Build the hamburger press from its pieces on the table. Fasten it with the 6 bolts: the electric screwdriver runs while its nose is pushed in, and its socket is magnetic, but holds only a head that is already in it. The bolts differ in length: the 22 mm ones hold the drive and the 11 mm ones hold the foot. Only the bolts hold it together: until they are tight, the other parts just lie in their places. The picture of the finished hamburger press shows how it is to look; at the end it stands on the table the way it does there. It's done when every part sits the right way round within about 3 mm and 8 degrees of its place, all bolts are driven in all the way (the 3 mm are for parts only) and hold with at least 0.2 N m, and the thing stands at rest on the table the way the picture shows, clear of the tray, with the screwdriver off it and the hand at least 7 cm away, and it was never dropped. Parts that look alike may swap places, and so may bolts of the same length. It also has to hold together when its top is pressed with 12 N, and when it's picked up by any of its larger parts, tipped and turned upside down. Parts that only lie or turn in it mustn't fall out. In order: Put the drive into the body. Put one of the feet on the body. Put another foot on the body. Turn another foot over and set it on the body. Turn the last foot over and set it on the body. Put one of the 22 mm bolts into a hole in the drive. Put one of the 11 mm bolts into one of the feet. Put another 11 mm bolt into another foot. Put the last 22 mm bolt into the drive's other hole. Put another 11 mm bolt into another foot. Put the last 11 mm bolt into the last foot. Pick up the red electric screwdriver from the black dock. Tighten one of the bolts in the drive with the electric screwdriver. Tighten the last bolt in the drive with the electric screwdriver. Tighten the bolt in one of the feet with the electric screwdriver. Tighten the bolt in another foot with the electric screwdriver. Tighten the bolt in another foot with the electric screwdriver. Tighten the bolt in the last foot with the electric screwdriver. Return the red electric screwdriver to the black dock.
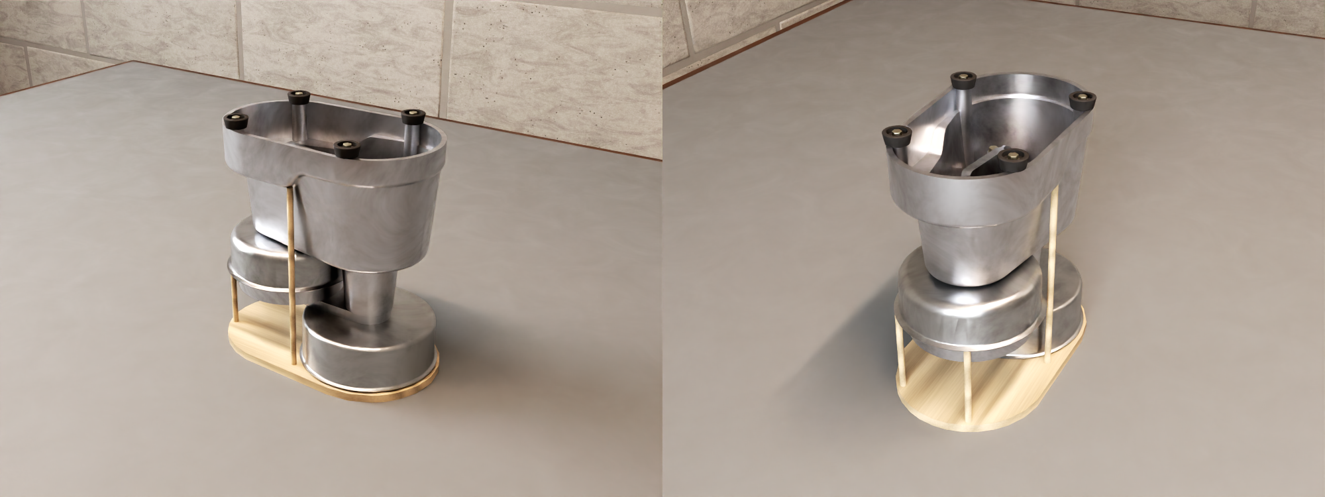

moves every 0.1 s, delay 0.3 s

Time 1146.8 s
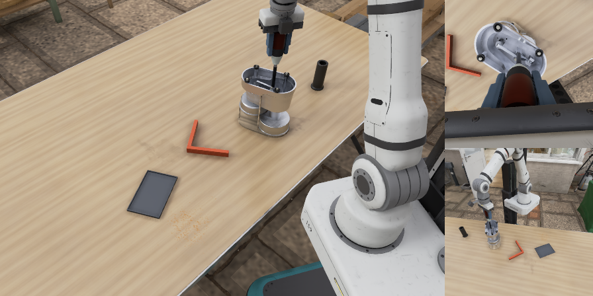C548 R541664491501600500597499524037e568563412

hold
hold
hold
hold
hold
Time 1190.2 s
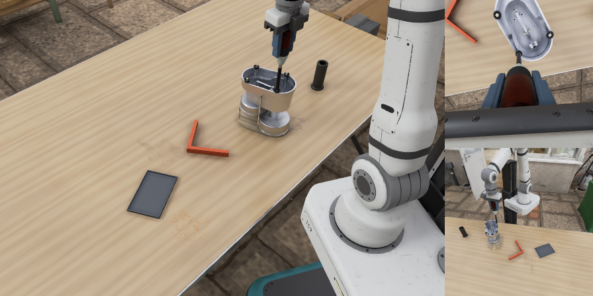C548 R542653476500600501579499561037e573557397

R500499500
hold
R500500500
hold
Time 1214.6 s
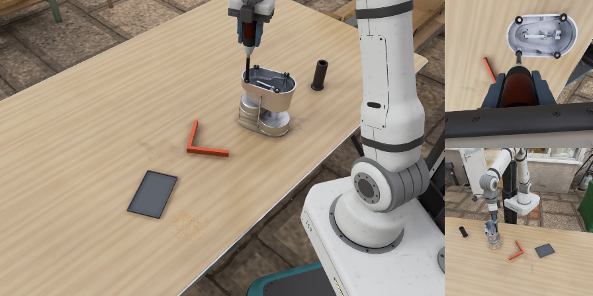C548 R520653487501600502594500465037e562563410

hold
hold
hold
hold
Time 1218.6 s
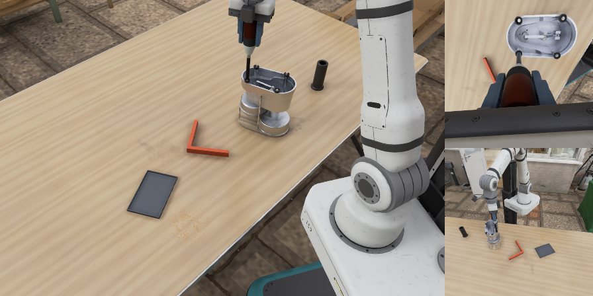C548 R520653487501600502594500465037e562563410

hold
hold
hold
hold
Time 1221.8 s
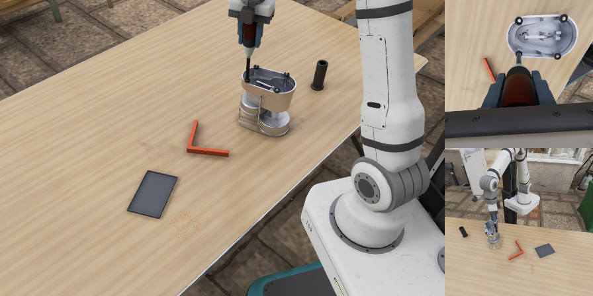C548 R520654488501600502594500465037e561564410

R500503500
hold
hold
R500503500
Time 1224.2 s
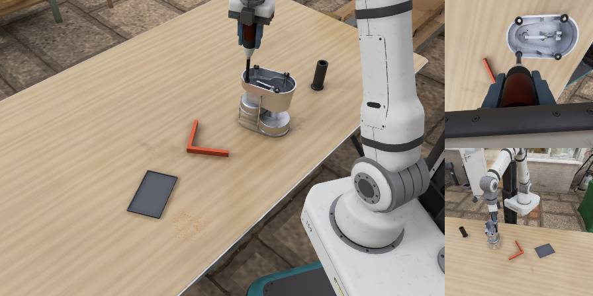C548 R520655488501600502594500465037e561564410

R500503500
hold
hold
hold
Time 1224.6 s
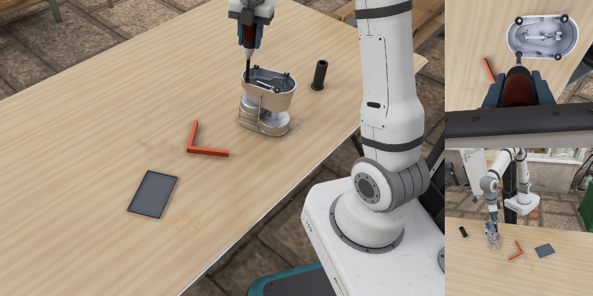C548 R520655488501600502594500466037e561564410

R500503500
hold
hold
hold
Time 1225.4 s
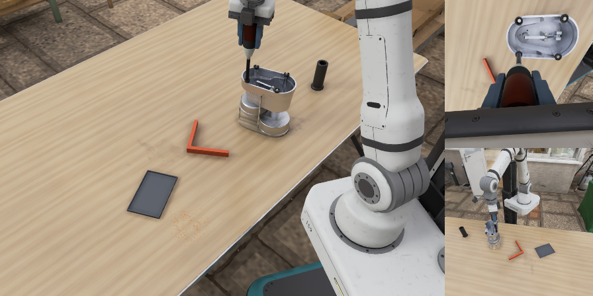C548 R520655488501600502594500465037e561564410

hold
hold
hold
hold
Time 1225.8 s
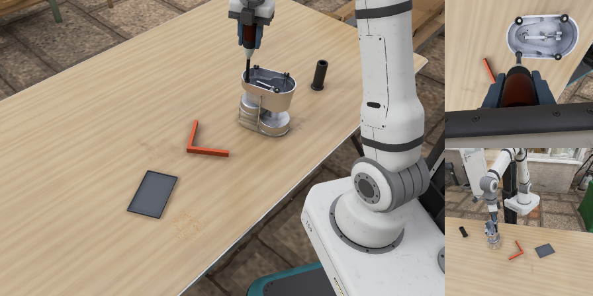C548 R520655488501600502594500465037e561564410

hold
hold
hold
hold
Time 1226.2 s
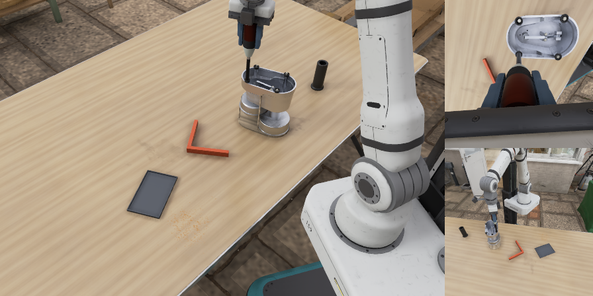C548 R520655488501600502594500465037e561564410

hold
hold
hold
hold
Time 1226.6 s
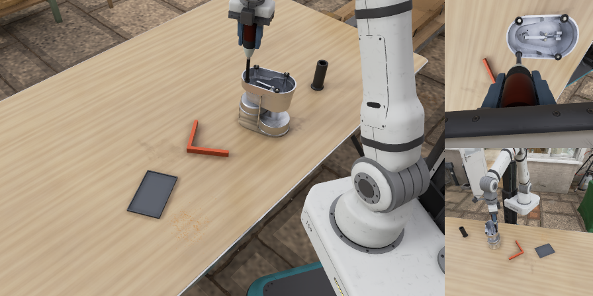C548 R520655488501600502594500465037e561564410

hold
hold
hold
hold
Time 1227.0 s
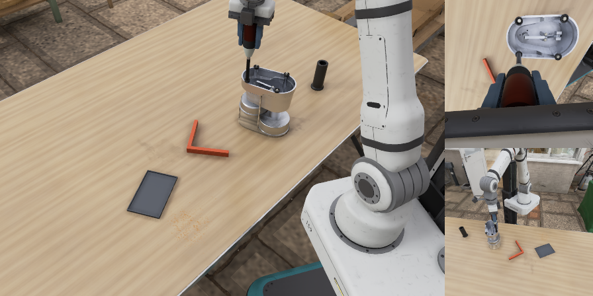C548 R520655488501600502594500465037e561564410

hold
hold
hold
hold
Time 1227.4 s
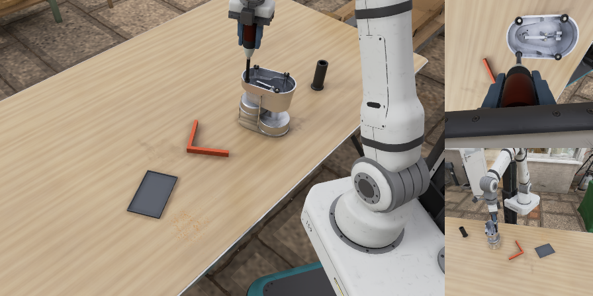C548 R520655488501600502594500465037e561564410

hold
hold
hold
hold
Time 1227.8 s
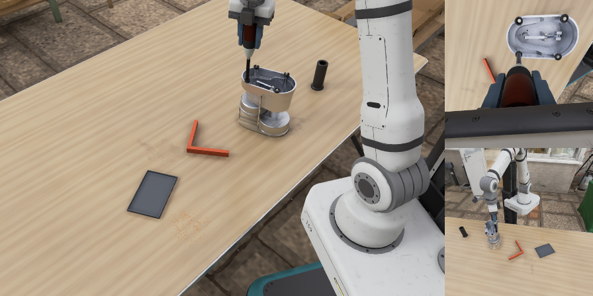C548 R520655488501600502594500465037e561564410

hold
hold
hold
hold
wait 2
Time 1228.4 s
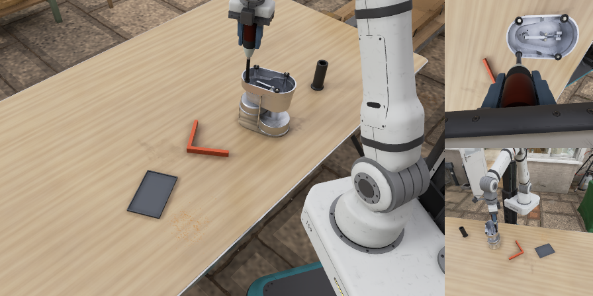C548 R520655488501600502594500465037e561564410

hold
hold
hold
hold
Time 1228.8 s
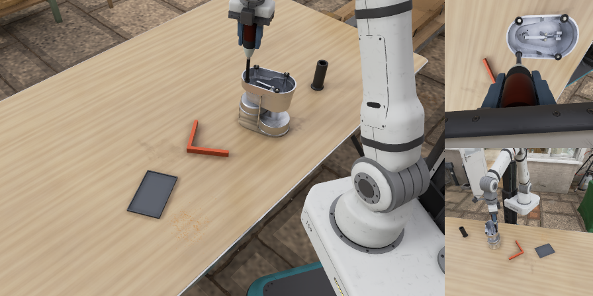C548 R520655488501600502594500465037e561564410

hold
hold
hold
hold
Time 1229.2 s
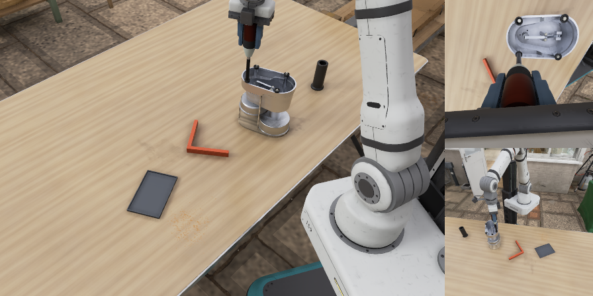C548 R520655488501600502594500465037e561564410

hold
hold
hold
hold
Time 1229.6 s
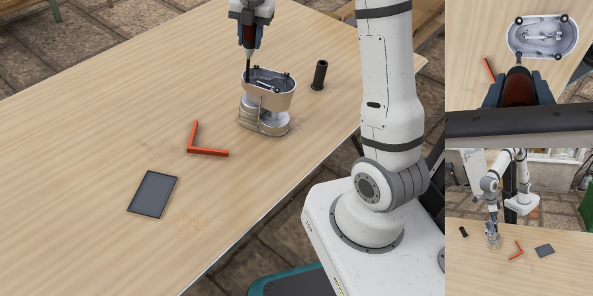C548 R520655488501600502594500465037e561564410

hold
hold
hold
hold
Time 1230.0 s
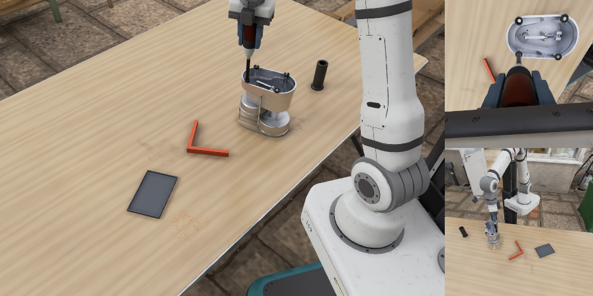C548 R520655488501600502594500465037e561564410

hold
hold
hold
hold
hold
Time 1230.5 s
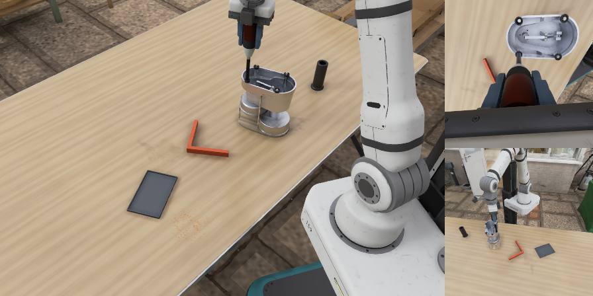C548 R520655488501600502594500465037e561564410

hold
hold
hold
hold
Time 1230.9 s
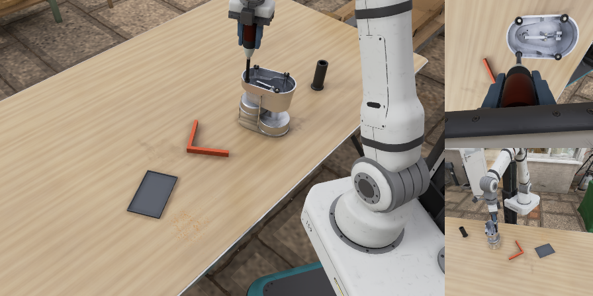C548 R520655488501600502594500465037e561564410

hold
hold
hold
hold
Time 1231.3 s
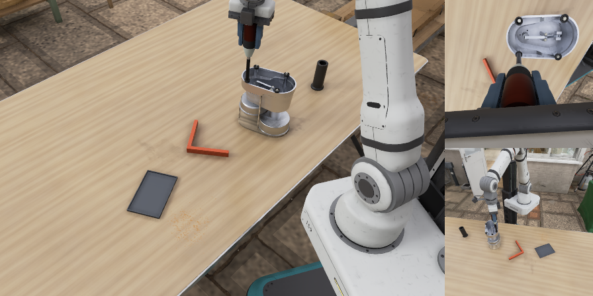C548 R520655488501600502594500465037e561564410

hold
hold
hold
hold
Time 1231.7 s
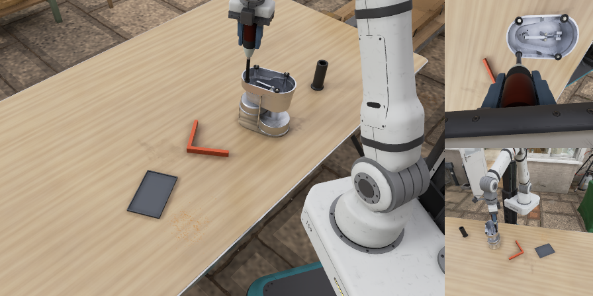C548 R520655488501600502594500465037e561564410

R500502500
R500501500
R500499500
R500496500500499500500
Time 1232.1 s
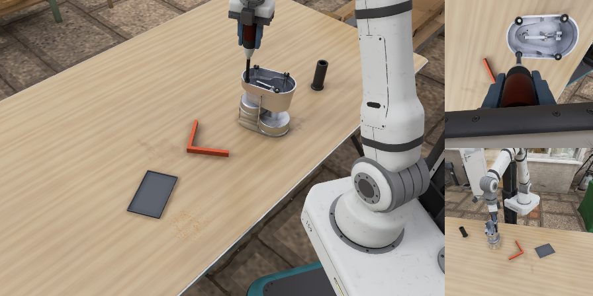C548 R520655488501600502594500465037e561564410

R500491501500498500500
R501485502500495500500
R504481507500488501500
R506483513499481501500
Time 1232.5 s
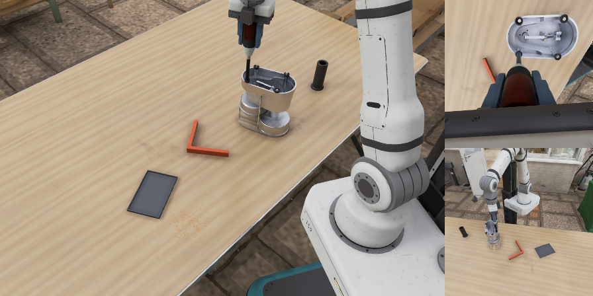C548 R520654488501600502594500466037e561564410

R508486522499476500500
R510490528500473500500
R511496530500472500500
R510501527500473500500
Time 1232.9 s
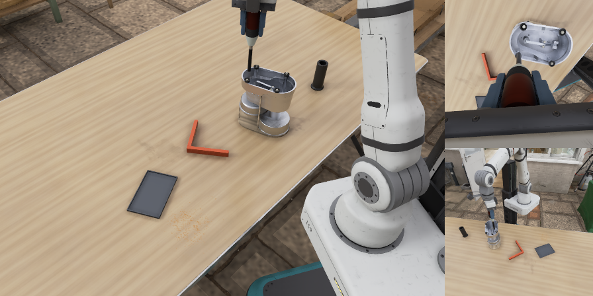C548 R522647492500600501599500486037e562564411

R508507521501476500500
R506510515501480500500
R504509508501487500500
R501507503500493500500
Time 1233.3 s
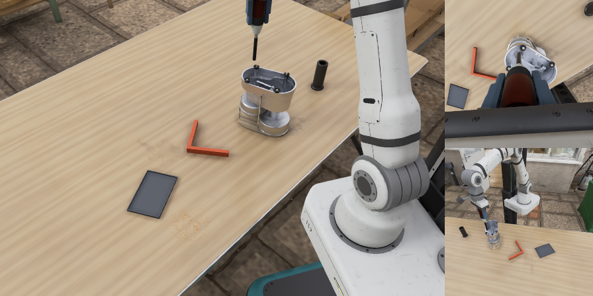C548 R526647504500600500597500526037e562568419

R500503499
hold
hold
hold
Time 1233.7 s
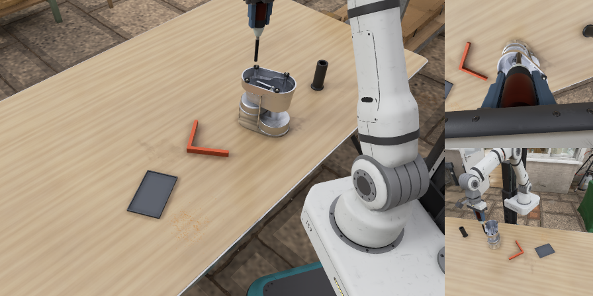C548 R528650507500600501591500542037e562570423

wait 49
R500499500500502500500
R501499499500505500500
R501499498500509500500
R502499497500514500500
R502500497500517500500
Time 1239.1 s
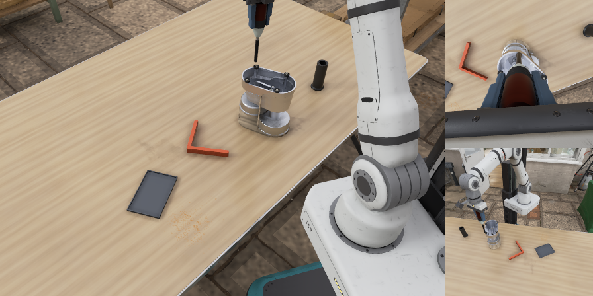C548 R528651507500600501591500541037e562570422

R502501497500518500500
R502501497500517500500
R501500498500514500500
R501500499500509500500
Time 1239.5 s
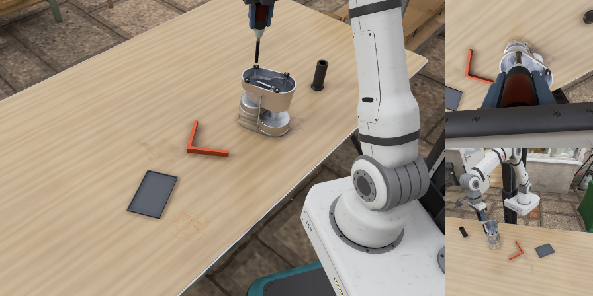C548 R528651506500600501597500523037e562570422

R501500499500504500500
hold
R500499500
hold
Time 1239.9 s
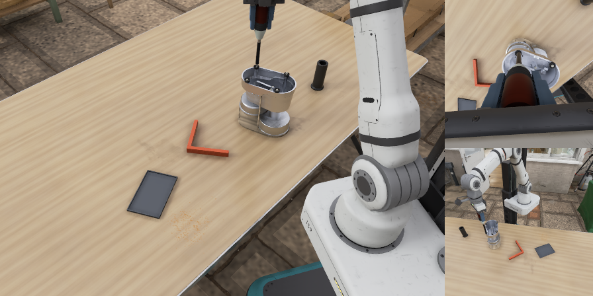C548 R529652505500600501600500503037e562569421

hold
hold
hold
hold
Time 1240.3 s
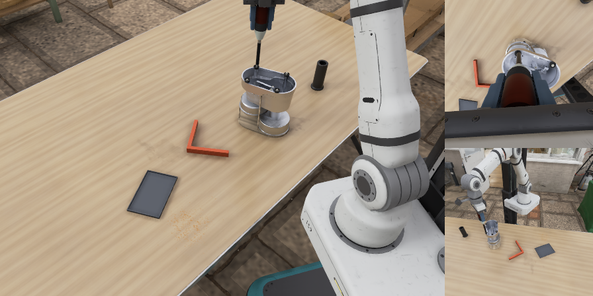C548 R529652505500600501600500502037e562569421

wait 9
R500499499
R500500499
R500501500
R500501500
hold
hold
R500499500
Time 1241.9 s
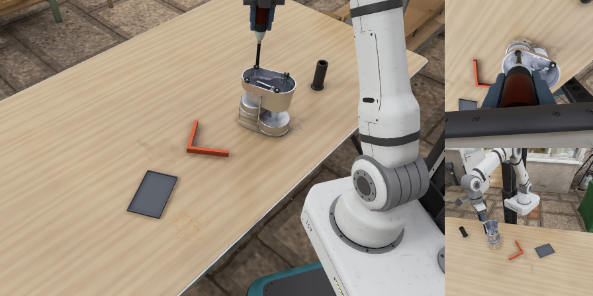C548 R529653505500600501600500502037e562569421

R499499500
hold
R498499499
R498499499
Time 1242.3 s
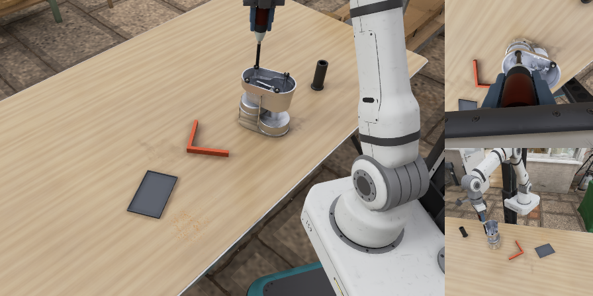C548 R529653505500600501600500502037e562569421

hold
hold
hold
hold
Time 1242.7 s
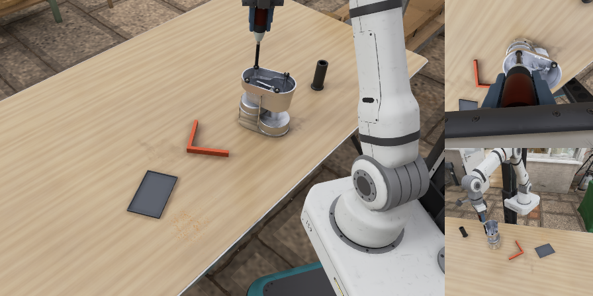C548 R528653505500600501600500502037e562569421

R501499500
hold
hold
hold
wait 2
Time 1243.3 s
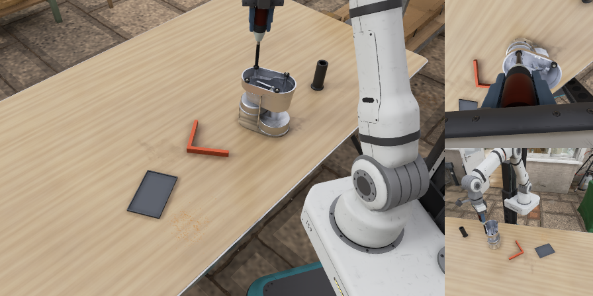C548 R528653505500600501600500502037e562569421

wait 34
R501498500
hold
hold
hold
hold
hold
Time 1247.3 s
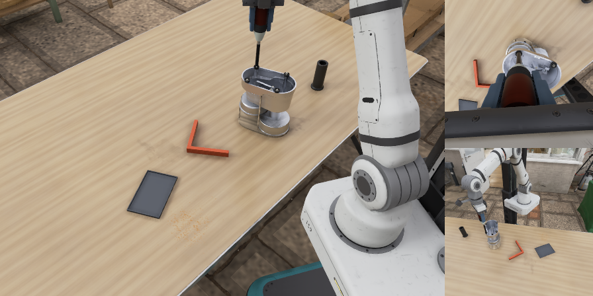C548 R529653505500600501600500502037e562569421

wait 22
R500500500
hold
R500500500
R500500500
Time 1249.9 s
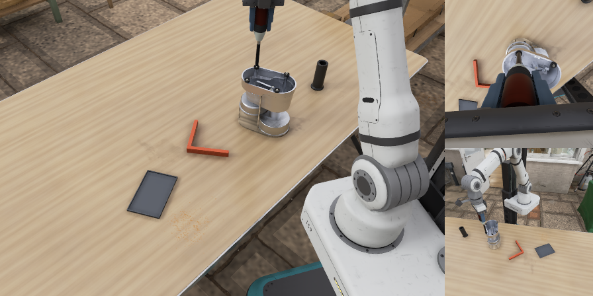C548 R529653505500600501600500502037e562569421

hold
R500501500
hold
R500503500
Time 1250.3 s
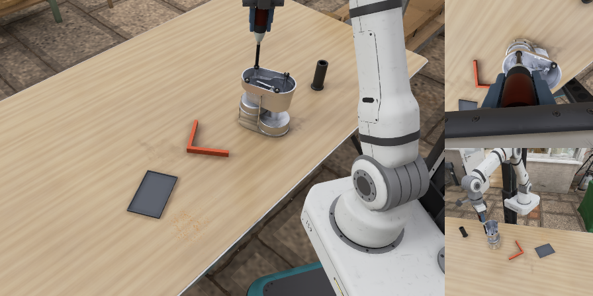C548 R528653505500600501600500502037e562569421

hold
R500503500
R500503500
hold
hold
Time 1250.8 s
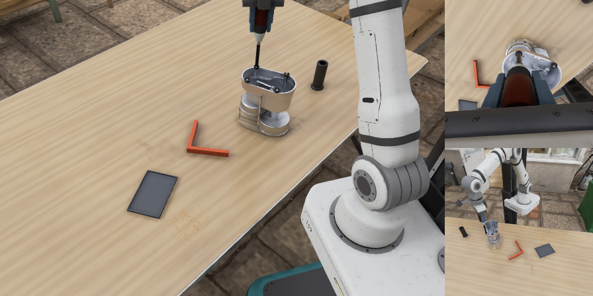C548 R528654505500600501600500502037e562569422

R500503500
hold
hold
hold
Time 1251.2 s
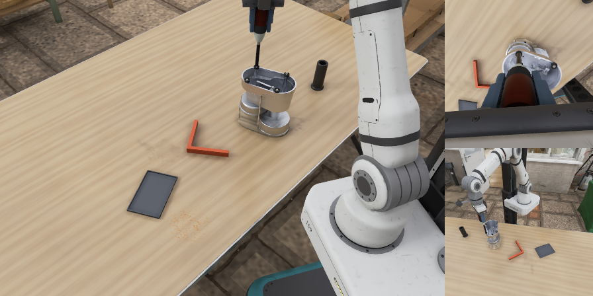C548 R529654505500600501600500502037e562569422

R500503500
hold
hold
R500503500
